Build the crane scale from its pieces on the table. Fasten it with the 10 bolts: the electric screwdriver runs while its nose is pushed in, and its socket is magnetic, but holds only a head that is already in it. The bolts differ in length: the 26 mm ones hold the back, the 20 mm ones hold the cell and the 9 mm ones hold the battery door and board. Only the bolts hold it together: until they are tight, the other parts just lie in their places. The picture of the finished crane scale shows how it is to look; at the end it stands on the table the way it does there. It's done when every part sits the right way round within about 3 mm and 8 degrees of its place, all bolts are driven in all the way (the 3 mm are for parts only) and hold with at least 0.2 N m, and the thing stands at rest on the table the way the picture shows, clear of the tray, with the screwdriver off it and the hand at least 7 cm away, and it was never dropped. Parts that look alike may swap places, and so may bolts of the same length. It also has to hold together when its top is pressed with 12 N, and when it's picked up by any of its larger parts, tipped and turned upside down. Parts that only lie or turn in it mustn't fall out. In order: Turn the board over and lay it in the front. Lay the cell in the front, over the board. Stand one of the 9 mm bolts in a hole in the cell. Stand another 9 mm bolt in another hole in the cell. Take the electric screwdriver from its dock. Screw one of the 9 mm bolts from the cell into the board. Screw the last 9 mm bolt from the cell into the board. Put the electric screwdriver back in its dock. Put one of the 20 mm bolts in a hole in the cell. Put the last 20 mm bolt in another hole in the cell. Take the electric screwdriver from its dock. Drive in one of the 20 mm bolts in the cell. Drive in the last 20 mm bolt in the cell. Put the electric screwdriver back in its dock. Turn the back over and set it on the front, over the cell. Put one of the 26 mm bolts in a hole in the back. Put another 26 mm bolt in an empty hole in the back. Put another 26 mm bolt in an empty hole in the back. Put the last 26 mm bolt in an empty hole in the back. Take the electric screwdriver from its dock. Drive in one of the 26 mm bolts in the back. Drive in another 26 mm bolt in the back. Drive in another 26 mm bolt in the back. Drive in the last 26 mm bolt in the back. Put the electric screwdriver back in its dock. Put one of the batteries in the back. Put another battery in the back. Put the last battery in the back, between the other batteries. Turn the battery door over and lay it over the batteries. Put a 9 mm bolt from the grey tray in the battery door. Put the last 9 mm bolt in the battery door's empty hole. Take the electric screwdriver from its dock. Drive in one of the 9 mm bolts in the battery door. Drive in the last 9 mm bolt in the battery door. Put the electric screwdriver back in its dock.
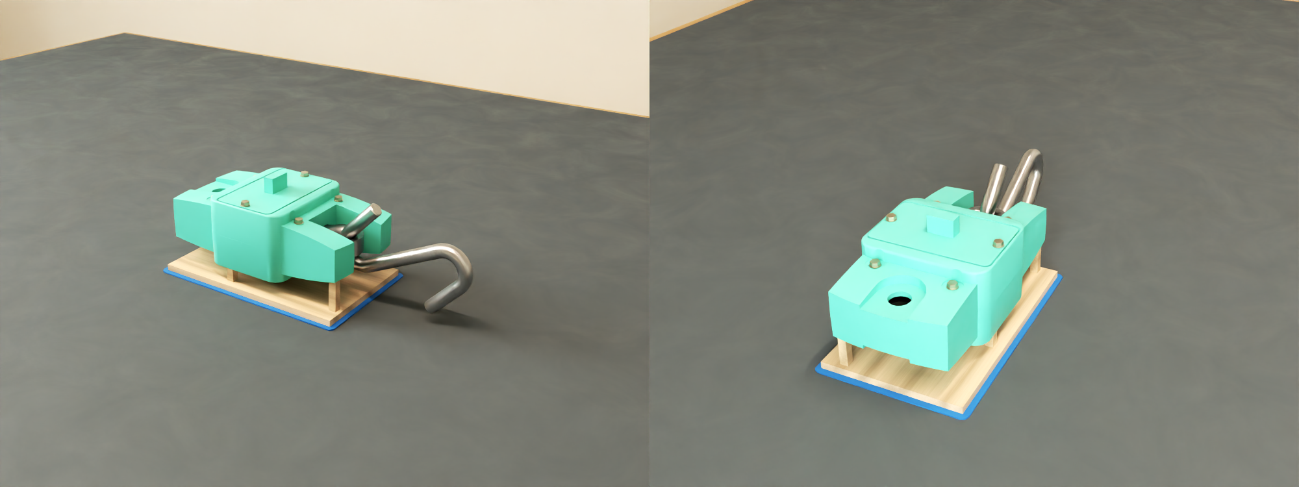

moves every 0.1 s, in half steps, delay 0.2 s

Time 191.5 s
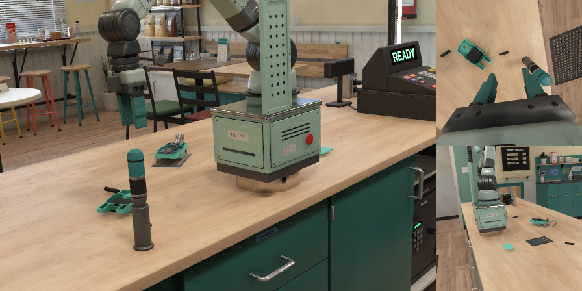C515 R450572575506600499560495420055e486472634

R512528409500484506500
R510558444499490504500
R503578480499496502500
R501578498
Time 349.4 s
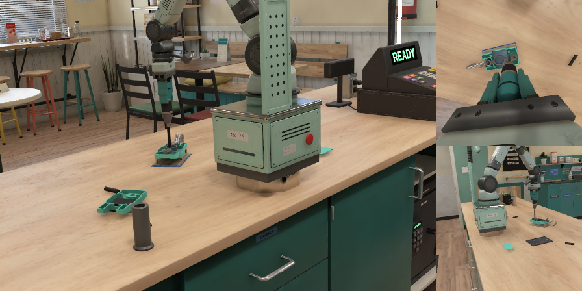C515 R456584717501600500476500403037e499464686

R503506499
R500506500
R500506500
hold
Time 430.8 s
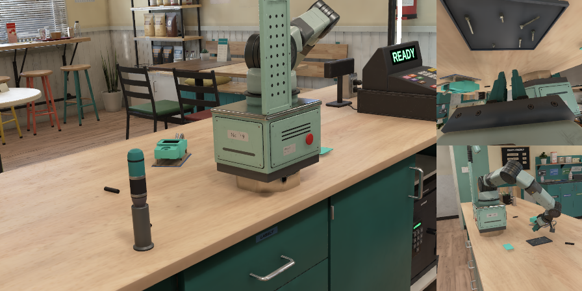C515 R536620746470569434592502460015e587524735

R520538503494500500500
R508532503
R502522501
R498512499
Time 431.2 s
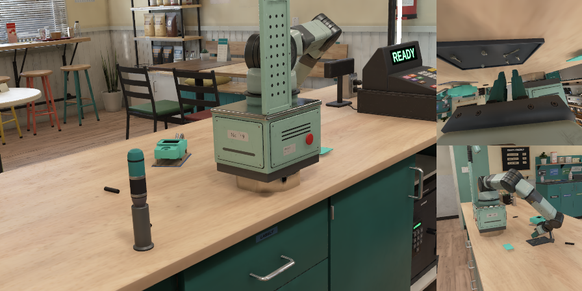C515 R545628748467562428591500459015e589535736

hold
R500500500
hold
hold
hold
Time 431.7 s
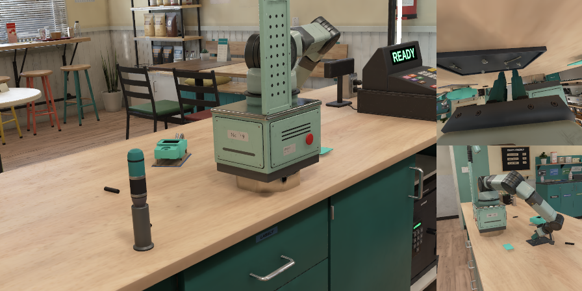C515 R545631748468562428591499459015e588538737

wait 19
R500500500500500500503
hold
R500502500
R500506500500500500495
R500508500
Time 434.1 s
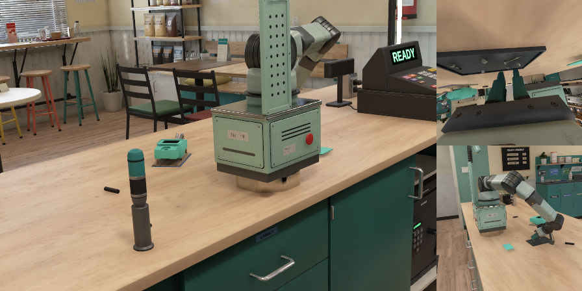C515 R546631748468562428591499459018e588538737

R498508499
R499508497
R501508498
R500506500
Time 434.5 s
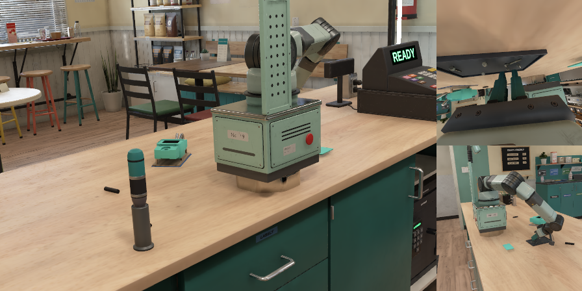C515 R545632748468562428591500459013e588539737

R499506502
R500506500
R500504500
R500500500
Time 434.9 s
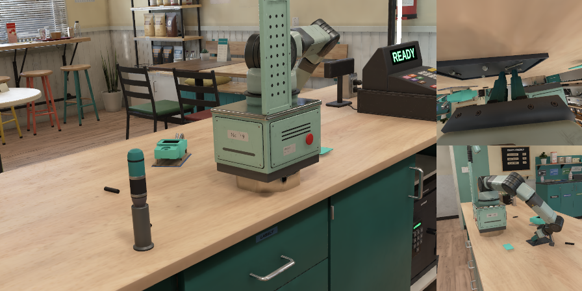C515 R545634748468562428591500459013e588540737

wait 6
R500500500500500500487
hold
hold
hold
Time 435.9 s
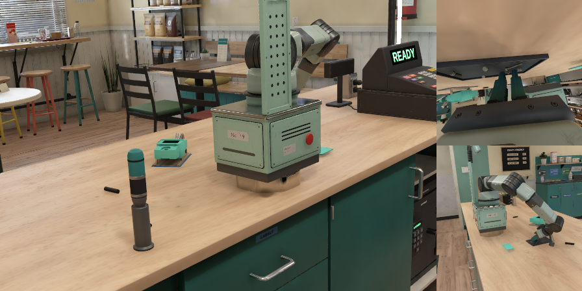C515 R545634748468562428591500459013e588540737

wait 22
R500492500
R498480499
R491466497503500499500
R479450492508502495500
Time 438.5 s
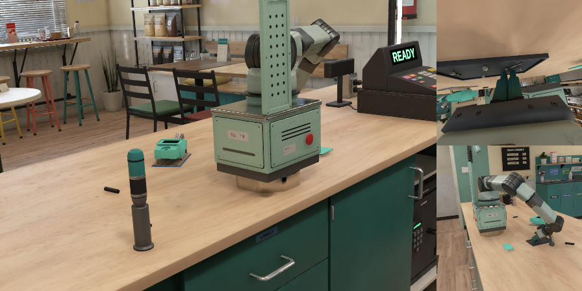C515 R545633748468562428591499459006e588539737

R458446487516502486500
R438452482524502481500
R425460477527502478500
R422468476529504479500
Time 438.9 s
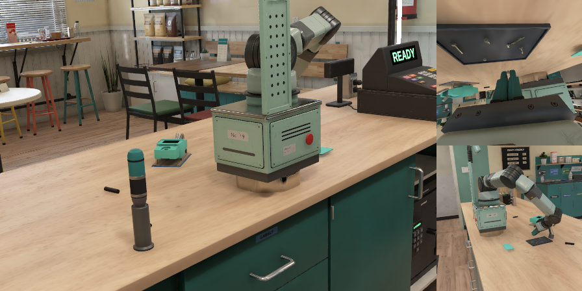C515 R541624746470568432591498458006e588527736

R421476478529504479500
R424480481529506479500
R425482479528506481500
R427482473528504481500
